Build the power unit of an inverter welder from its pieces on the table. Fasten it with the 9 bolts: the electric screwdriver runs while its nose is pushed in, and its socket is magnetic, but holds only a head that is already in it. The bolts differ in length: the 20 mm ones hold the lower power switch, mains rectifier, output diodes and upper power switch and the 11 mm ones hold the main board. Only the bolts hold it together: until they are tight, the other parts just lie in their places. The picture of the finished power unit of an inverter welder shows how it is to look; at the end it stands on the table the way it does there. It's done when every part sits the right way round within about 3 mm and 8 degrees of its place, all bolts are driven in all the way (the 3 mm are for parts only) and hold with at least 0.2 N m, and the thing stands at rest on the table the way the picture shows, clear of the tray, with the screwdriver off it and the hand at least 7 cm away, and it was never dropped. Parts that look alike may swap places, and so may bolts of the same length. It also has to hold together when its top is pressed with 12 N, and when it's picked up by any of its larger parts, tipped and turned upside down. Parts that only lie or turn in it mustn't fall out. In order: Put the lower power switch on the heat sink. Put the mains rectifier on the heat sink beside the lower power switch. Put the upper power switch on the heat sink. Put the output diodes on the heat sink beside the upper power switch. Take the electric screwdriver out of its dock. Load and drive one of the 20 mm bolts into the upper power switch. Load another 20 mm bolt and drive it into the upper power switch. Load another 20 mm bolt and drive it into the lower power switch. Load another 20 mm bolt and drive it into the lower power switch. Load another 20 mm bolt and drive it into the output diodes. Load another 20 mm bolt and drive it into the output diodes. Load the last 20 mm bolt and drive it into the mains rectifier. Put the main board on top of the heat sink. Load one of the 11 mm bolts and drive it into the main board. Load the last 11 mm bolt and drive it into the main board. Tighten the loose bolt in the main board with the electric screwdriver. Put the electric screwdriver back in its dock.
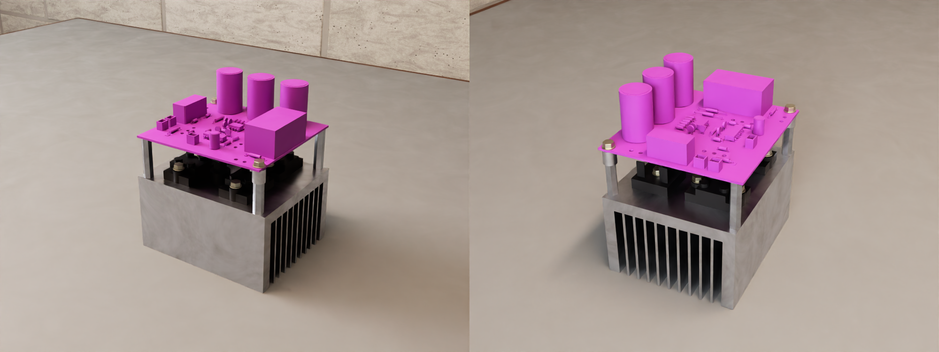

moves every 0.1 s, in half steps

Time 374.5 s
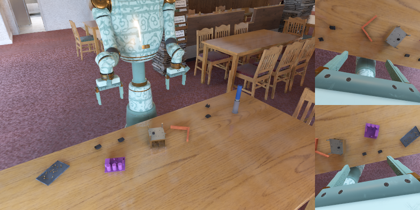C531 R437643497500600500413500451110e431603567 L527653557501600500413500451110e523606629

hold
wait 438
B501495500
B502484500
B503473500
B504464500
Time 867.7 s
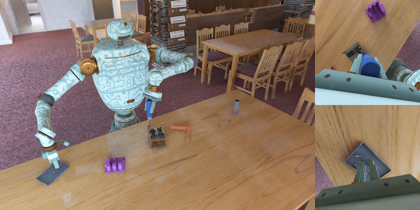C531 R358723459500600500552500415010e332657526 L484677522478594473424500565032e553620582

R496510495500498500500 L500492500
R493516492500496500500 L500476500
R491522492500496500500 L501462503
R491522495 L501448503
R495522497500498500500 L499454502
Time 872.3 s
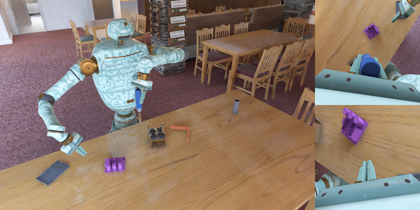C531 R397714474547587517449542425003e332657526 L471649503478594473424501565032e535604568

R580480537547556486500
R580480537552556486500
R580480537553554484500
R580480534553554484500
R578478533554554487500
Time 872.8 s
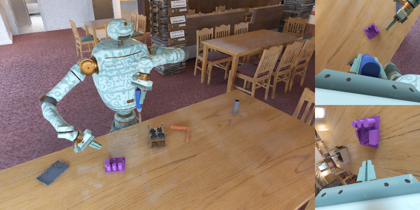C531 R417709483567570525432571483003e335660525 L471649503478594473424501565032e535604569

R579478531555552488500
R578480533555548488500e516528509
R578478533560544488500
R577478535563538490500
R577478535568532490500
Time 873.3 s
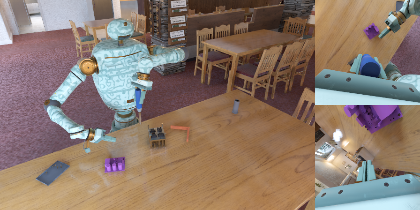C531 R438704491583549527444568548003e339666526 L471649503478594473424501565032e535604569

R577478535569528491500
R575478534571526492500
R575478534571524492500
R574478531570524490500
R573478530565524491500
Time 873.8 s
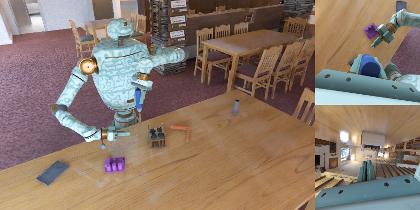C531 R457699500592523531464525590003e349674526 L472649503478594473424501565032e535604569

R569482528555522492500
R566486526542516494500
R557490521525510496500
R547492515513506498500
R533496510504502500500
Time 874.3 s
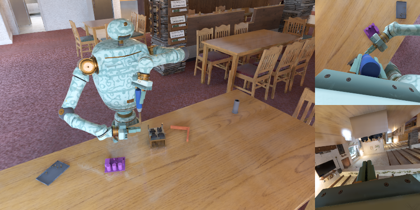C531 R472696505596511526474500597003e357680527 L472649503478594473424501565032e535604569

R519498506
hold
hold
hold
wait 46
L501498503
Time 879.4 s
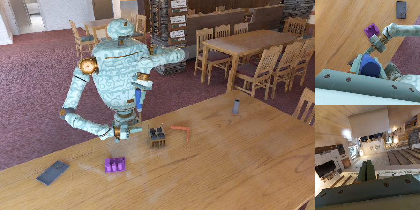C531 R474696505596512526474500597003e359680527 L472649503478594473424501565032e535604569

L502504504
L504510505
L503516506
L503518506
L502518504
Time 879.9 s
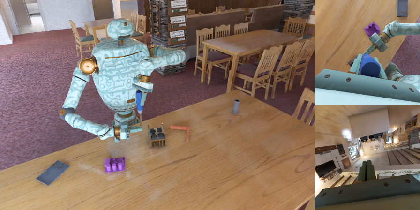C531 R474696505596512526474500597003e359680527 L472653504478594473424501565032e536606569

L501514503
L501512503
L501508503
L501508503
L499506502
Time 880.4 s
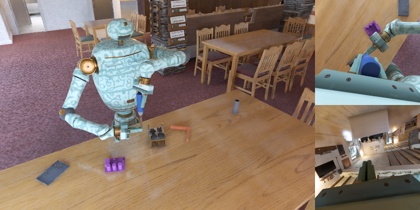C531 R474697506596512526474500597003e358680527 L473656504478594473424501565032e537608569

R500494500 L499506502
L500506500
hold
hold
hold
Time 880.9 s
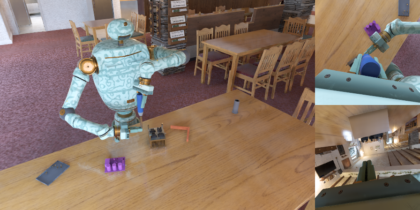C531 R474696505596513526474500597003e358680527 L473656504478594473424500564032e537608569

L499502502
L499498502
L499494502
hold
hold
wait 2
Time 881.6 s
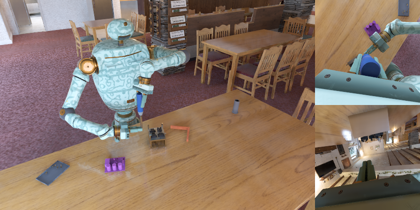C531 R474696505596512526474500597003e358680527 L473656504478594473424501565032e537607569

hold
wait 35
R501498503500500500514
R501498503500500500510
R499500502
R494500499 L501494503
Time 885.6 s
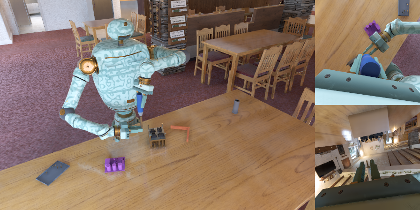C531 R474696506596512526474500597017e358680527 L473656504478594473424501565032e537608569

R486498496 L505492503
R473496494 L516492505
R463496492498498499506 L526496508
R453498489489494498500 L537500512
R447500488478490499500 L548504514
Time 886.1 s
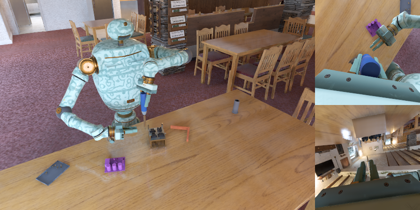C531 R465695503595513527472505596013e353678527 L479656506478594473424501565032e541608572

R447504488463482497500 L554506515
R448508491448476498500 L556506516
R449510489439470497500 L556508516501500498500
R449514489433468496500 L554510515
R450516487430466497500 L547514511
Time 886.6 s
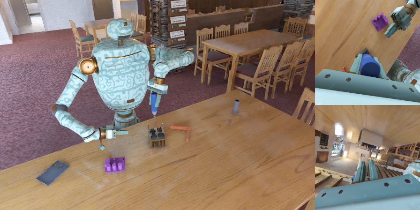C531 R451698500588528539452550573013e349674526 L493659509478594473424501565032e550611580

R450516487429466499500 L536516509
R451514486430466497500 L521522507
R449514485430466497500 L511528504
R447516484432468498500 L503528502
R447516484432466498500 L501526503
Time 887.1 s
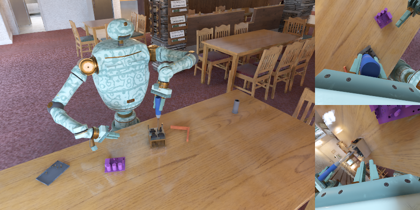C531 R438702495577551538440579514013e344669524 L498666510478594473424501565032e553616583

R446516485436462495500 L501520503
R444514484439458493500e486496508 L499514502
R443514483445452491500 L499506502
R443516483449446492500
R441516482452442491500
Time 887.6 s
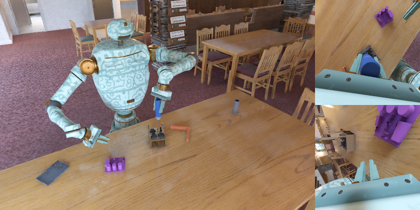C531 R423706491565566538455574449013e341667526 L498669510478594473424501565032e553618583

R441516482454440492500
R441516482454438492500
R439518481454438492500
R439518479454440492500
R439518479454440492500e499506506
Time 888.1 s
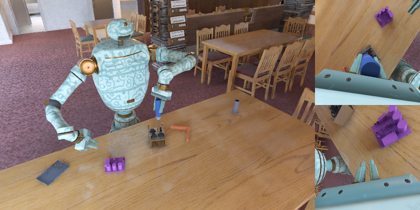C531 R408711486549578539500545411013e341665524 L498669510478594473424501565032e553618583

R440518480454440492500
R442518481457438491500
R439516481463436492500
R438514483467432493500
R438512483475430495500
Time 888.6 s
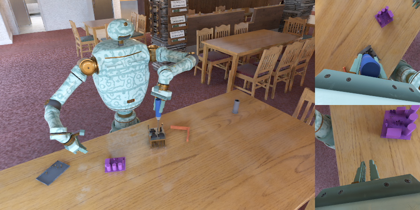C531 R392715481534587535555512417013e340666526 L498669510478594473424501565032e553618583

R439512486481428496500e513500489
R439510486483426497500
R437508485483424497500
R436510484484424500500
R437512482484424500500e502500497
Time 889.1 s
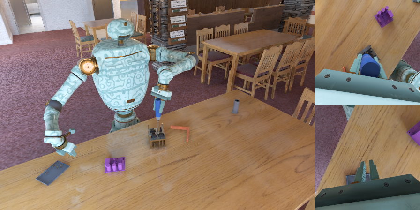C531 R375718476511592537595501469013e342666524 L498669510479594473424501565032e553618583

R438512483484426500500
R438510483485426498500e492498507
R443508483485430498500
R446508481485434498500
R460508486489448498500
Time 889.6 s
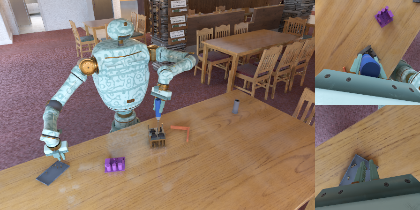C531 R360721471493596525595499531013e341667526 L498669510478594473424501565032e553618583

R473504491493466500500
R486502496496482500500
hold
hold
R500498500499500502500
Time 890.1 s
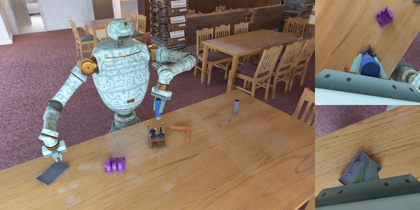C531 R357722471490597522591500542013e341669527 L498669510479594473424501565032e553618583

hold
R499498502
hold
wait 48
L500500500
L499502502
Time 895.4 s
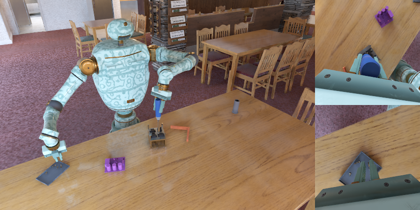C531 R357721471489597522591501542013e341669528 L498669510479594473424501565032e553618583

L499504502
L499506502
L499508502
L499508502
L499508502
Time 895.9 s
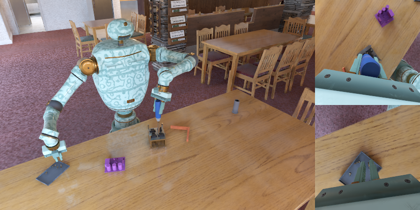C531 R357721471489597522591501542013e341669528 L498671510479594473424501565032e553620583

L499508502
L499508502
L500508500
L500508500
L500506500
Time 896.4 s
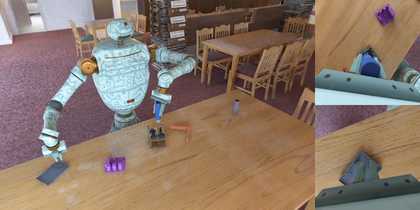C531 R357721471489597522591501542013e341669528 L497674510478594473424501565032e553621583

L499498502
hold
L502498501
hold
hold
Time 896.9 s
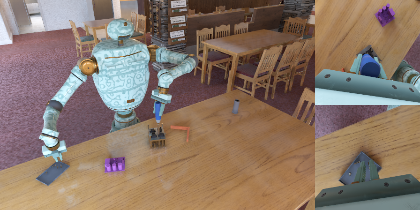C531 R357721471489597522591501542013e341669528 L497674510478594473424501565032e553621583

hold
hold
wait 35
L499502502
L499506502
L500508500
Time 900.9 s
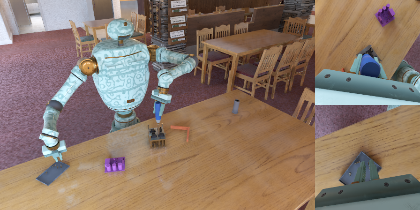C531 R357721471489597522591501542013e341669528 L497674510478594473424501565032e553621583

L502508501
L502508501
L500510500
hold
hold
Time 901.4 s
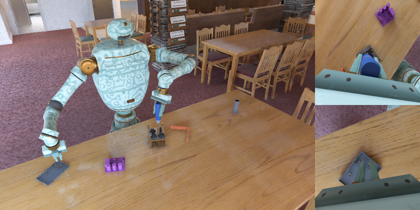C531 R357721471489597522591501542013e341669528 L497675510478594473424501565032e553622583

L502510501
hold
hold
L500510500
hold
